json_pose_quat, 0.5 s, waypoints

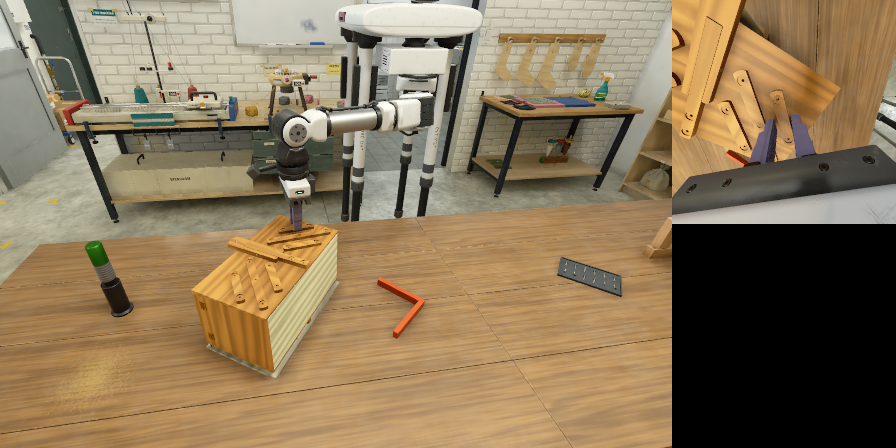R 735 -448 952, 0 0 -100, -99 -17 0, 22. Base. Camera 1420 -464 1380, -83 14 -54, 15 99 2
{"arm": {"position": [0.735, -0.448, 0.952], "rotation": [0.000, 0.765, -0.644, 0.001], "gripper": 0.022}, "base": [0.000, 0.000, 0.000]}

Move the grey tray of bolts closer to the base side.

{"arm": {"position": [0.753, -0.296, 0.982], "rotation": [0.003, 0.831, -0.557, 0.000]}}
